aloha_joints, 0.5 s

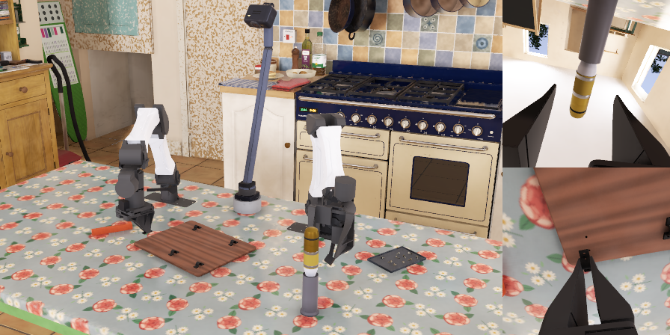R joints 23 32 78 68 92 37, 406 -127 817, 5 -1 -100, 24 97 1, 11. L joints -38 0 151 -58 55 -1, 437 470 892, 100 5 -4, -5 100 -1, 75. Camera 1764 1012 1600, -83 -47 -32, -49 87 -1
[-0.662, -0.009, 2.633, -1.006, 0.957, -0.018, 1.00, 0.409, 0.555, 1.361, 1.180, 1.600, 0.653, 0.15]

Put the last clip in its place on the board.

[-0.662, -0.009, 2.633, -1.007, 0.957, -0.018, 1.00, 0.421, 0.559, 1.446, 1.078, 1.600, 0.673, 0.11]
